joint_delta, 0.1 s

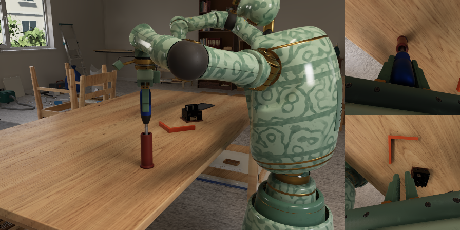R joints 141 23 -116 93 -86 96 -35, 524 -103 249, 0 0 -100, 91 -42 0, 11. L joints 134 75 -106 120 -118 120 35, 431 354 203, 1 0 -100, 50 -87 0, 34. Torso joints 207. Base. Camera -71 1199 427, 42 -87 -25, -90 -43 0

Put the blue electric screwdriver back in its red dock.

R500500500501500500500500 L465509497515494458528466 B500500500
